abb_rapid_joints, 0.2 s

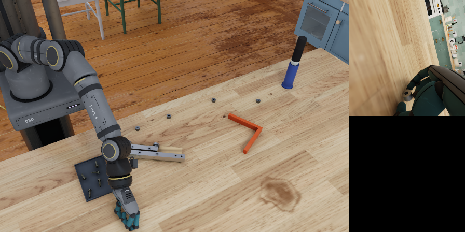R joints -32 65 -27 64 -14 21 20, 671 102 0, 7 -40 -91, 98 18 0, 15, tips 14 20 91, 14 59 91, 5 37 62. Torso joints 480. Base. Camera 1115 5 846, -62 36 -70, 49 87 1
MoveAbsJ [-31.5,65.5,-26.7,64.0,-13.9,21.0,20.2], vmax, fine, tool0;
g_MoveTo 15.1;
Set_thumb [13.6,20.1,90.7];
Set_index [14.0,59.0,91.2];
Set_middle [4.9,36.6,62.3];
Set_torso [480.4];
Set_base [0.0,0.0,0.0];

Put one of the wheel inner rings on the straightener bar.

MoveAbsJ [-19.8,60.9,-12.6,65.6,-9.4,18.1,11.1], vmax, fine, tool0;
g_MoveTo 14.9;
Set_thumb [13.6,19.8,90.8];
Set_index [13.8,59.0,91.2];
Set_middle [4.9,36.6,62.5];
